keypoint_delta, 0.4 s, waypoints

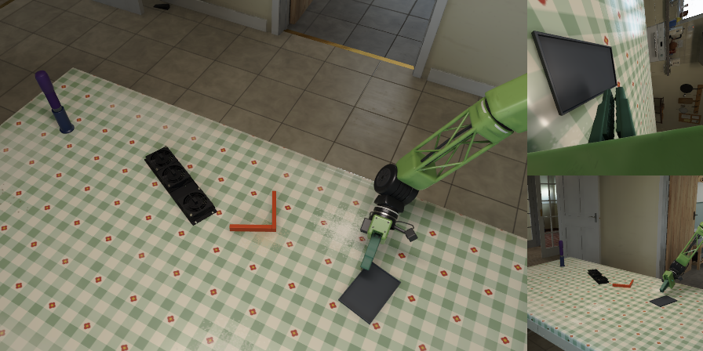R 257 1034 517, -39 45 -80, -22 -89 -39, 6. Base. Camera 1084, 0 78 63, 100 0 0

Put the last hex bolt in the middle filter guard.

R477486512522513500544529497 B500500500
